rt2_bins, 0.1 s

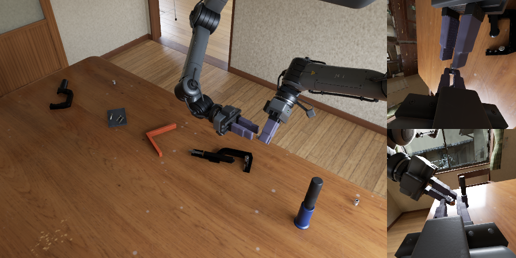R 348 -18 960, 0 100 0, 100 0 0, 26. L 346 28 955, 71 0 -71, -71 0 -71, 13. Base. Camera 1067 336 1664, -58 -48 -66, -64 77 0

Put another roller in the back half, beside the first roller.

0 128 131 128 128 128 128 185 128 128 128 128 128 128 255 128 128 128
